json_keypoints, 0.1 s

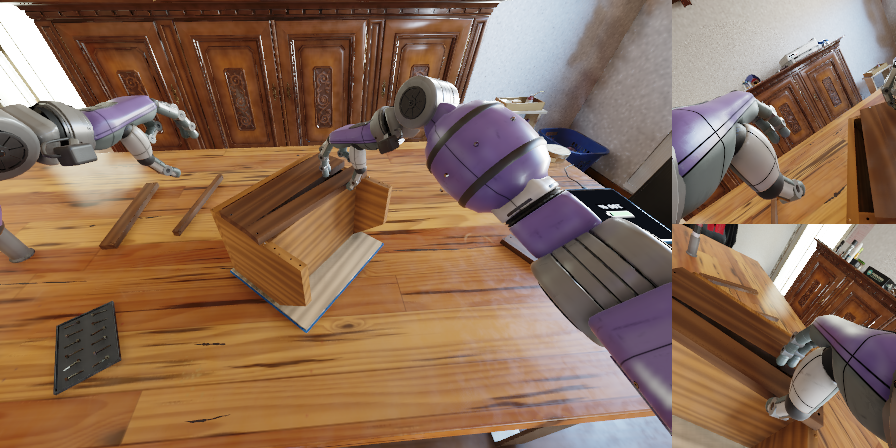R 643 95 215, 8 19 -98, 47 86 20, 48, tips 15 18 124, 24 76 126, 7 85 127, -10 40 66. L 538 350 302, 52 -13 -85, -85 0 -52, 59, tips 15 -10 124, 24 -84 125, 6 -84 125, -10 -40 66. Base. Head 11 43. Camera 181 15 516, 72 14 -68, 18 -98 0
{"right": {"points": [633.9, 72.0, 332.2, 627.5, 65.7, 207.9, 659.2, 123.8, 221.7], "thumb": [14.8, 17.8, 124.2], "index": [23.9, 75.9, 125.5], "middle": [6.9, 84.9, 126.6], "ring": [-10.0, 40.4, 65.7]}, "left": {"points": [476.5, 366.1, 404.0, 504.7, 350.4, 281.8, 572.2, 350.5, 322.9], "thumb": [14.8, -9.7, 124.2], "index": [23.9, -83.6, 125.5], "middle": [6.4, -84.0, 125.2], "ring": [-9.8, -40.1, 65.8]}, "base": [0.0, 0.0, 0.000], "head": [0.186, 0.746]}

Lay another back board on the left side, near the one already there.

{"right": {"points": [630.5, 65.2, 331.1, 630.9, 67.5, 206.7, 659.5, 123.8, 225.2], "thumb": [15.0, 17.9, 124.2], "index": [24.2, 75.6, 125.5], "middle": [6.3, 79.5, 126.1], "ring": [-10.0, 40.4, 65.8]}, "left": {"points": [476.5, 366.1, 403.9, 504.4, 350.5, 281.6, 572.3, 350.5, 322.9], "thumb": [15.1, -9.0, 124.6], "index": [23.9, -84.0, 125.8], "middle": [6.4, -84.1, 125.2], "ring": [-9.8, -40.8, 65.8]}, "base": [-0.1, -0.1, 0.000], "head": [0.183, 0.747]}
